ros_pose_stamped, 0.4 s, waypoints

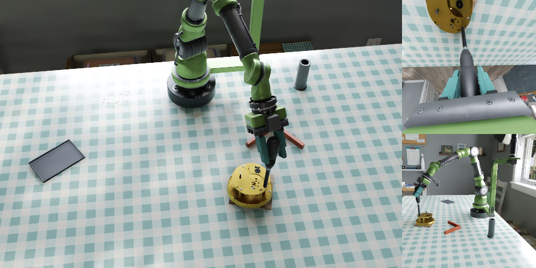R 485 169 983, 55 16 -82, -28 96 0, 39. Camera 1229 -98 1974, -64 7 -76, 11 99 0
pose: {position: {x: 0.4849, y: 0.1687, z: 0.9826}, orientation: {x: -0.136, y: 0.943, z: 0.043, w: 0.300}}
gripper: {position: 0.0390}

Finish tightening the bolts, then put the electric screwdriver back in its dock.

pose: {position: {x: 0.4852, y: 0.1677, z: 0.9762}, orientation: {x: -0.136, y: 0.943, z: 0.043, w: 0.300}}
gripper: {position: 0.0292}
